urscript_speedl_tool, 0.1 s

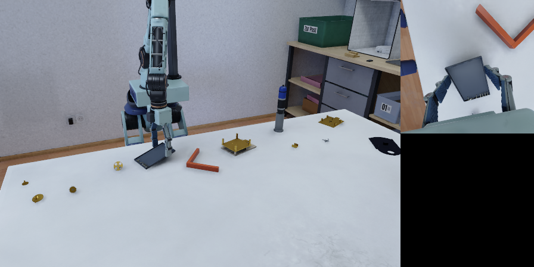R -168 621 1172, -1 100 -1, 60 -1 -80, 97. Base. Camera 663, 0 43 90, 100 1 0

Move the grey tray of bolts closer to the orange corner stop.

speedl(in_tool([0.017, -0.008, 0.037, 0.00, 0.00, 0.00]), a=5)
rq_move(105)
set_base([0.000, 0.000, 0.00])
